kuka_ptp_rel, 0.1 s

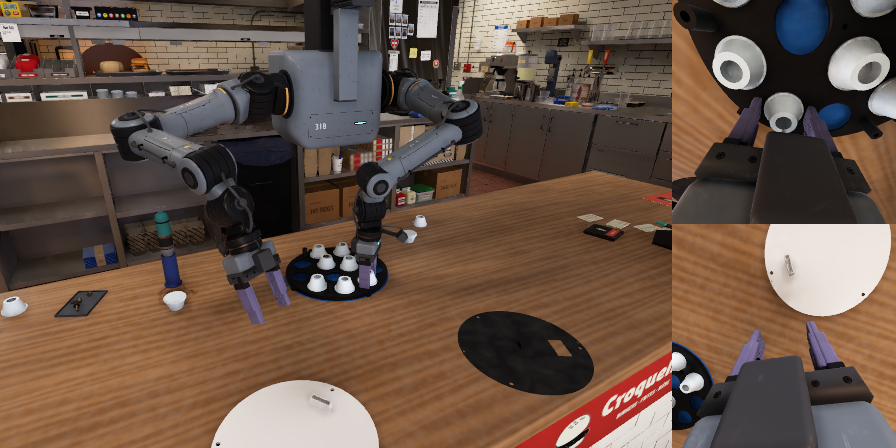R joints 56 71 -62 99 -63 -9 83, 528 -399 149, 36 18 -92, 46 -89 0, 62. L joints 82 -3 -117 95 -64 -10 52, 335 -53 26, -1 0 -100, -70 71 0, 62. Torso joints 416. Base. Camera 1168 -594 597, -82 43 -38, 47 88 0

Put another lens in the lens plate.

R: PTP_REL {A1 -0.09, A2 0.19, A3 0.02, A4 0.11, A5 0.08, A6 0.08, A7 -0.03}
L: PTP_REL {A1 0.09, A2 0.03, A3 0.08, A4 0.11, A5 -0.09, A6 0.05, A7 0.08}
